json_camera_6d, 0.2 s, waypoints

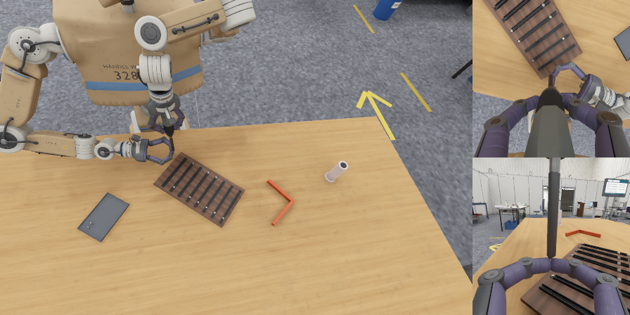R -232 -23 890, 99 4 16, 5 87 -48, 0, tips 0 -7 130, 0 5 130. L -217 -93 765, -12 50 86, -88 35 -33, 23, tips 0 19 145, 0 -20 146. Base. Camera 1637, 12 -49 -86
{"right": {"position": [-0.232, -0.023, 0.890], "rotation": [0.158, -0.483, -0.861, 0.045, 0.875, -0.482], "gripper": 0.000, "thumb": [0.000, -0.007, 0.130], "index": [0.000, 0.005, 0.130]}, "left": {"position": [-0.217, -0.093, 0.765], "rotation": [0.463, 0.795, -0.393, -0.878, 0.350, -0.326], "gripper": 0.023, "thumb": [0.000, 0.019, 0.145], "index": [0.000, -0.020, 0.146]}, "base": [0.000, 0.000, 0.000]}

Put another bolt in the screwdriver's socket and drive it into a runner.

{"right": {"position": [-0.232, -0.024, 0.888], "rotation": [0.157, -0.483, -0.861, 0.044, 0.875, -0.483], "gripper": 0.000, "thumb": [0.000, -0.005, 0.128], "index": [0.000, 0.000, 0.128]}, "left": {"position": [-0.217, -0.094, 0.764], "rotation": [0.462, 0.795, -0.392, -0.878, 0.349, -0.327], "gripper": 0.008, "thumb": [0.000, -0.004, 0.135], "index": [0.000, 0.014, 0.129]}, "base": [0.000, 0.000, 0.000]}
